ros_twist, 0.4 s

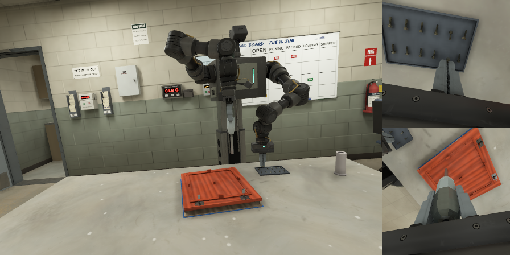R 517 -267 327, 0 1 -100, 89 -46 0, 34. L 402 -43 31, 1 -2 -100, -31 -95 2, 2. Base. Camera 1255 -586 428, -97 18 -16, 20 98 -9

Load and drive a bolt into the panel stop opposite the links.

right_twist: {linear: {x: 0.000, y: 0.000, z: 0.000}, angular: {x: 0.00, y: 0.00, z: 0.00}}
right_gripper: {position: 0.024}
left_twist: {linear: {x: 0.064, y: -0.069, z: 0.064}, angular: {x: -0.89, y: -0.30, z: -0.68}}
left_gripper: {position: 0.003}
cmd_vel: {linear: {x: 0.000, y: 0.000}, angular: {z: 0.000}}
